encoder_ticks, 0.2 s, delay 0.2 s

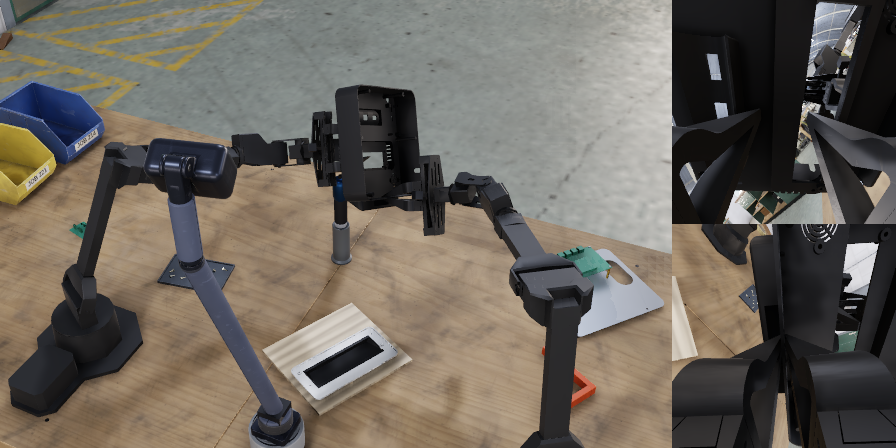R joints 34 13 86 72 55 33, 409 -44 291, 0 94 -34, 50 30 81, 2. L joints 32 25 82 121 67 2, 461 32 357, 2 -94 33, -51 -30 -81, 42. Camera -810 -521 1282, 70 34 -63, 42 -91 -2
2434,2192,3031,2864,2677,2423,2,2410,2330,2980,3421,2806,2068,42

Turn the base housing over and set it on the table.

2429,2169,3024,2783,2735,2516,0,2375,2307,3040,3397,2853,2034,39
